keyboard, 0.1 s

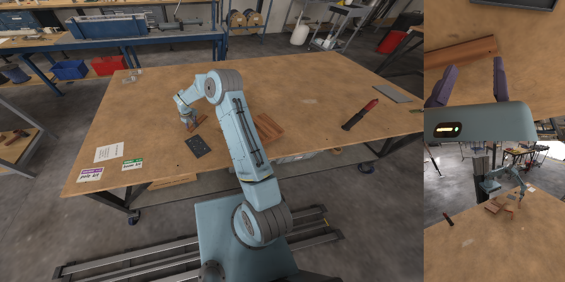R -147 629 597, -2 100 2, -60 0 -80, 59. Base. Camera 676, 0 79 61, 100 0 0

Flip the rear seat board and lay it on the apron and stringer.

> a2 w1 e7
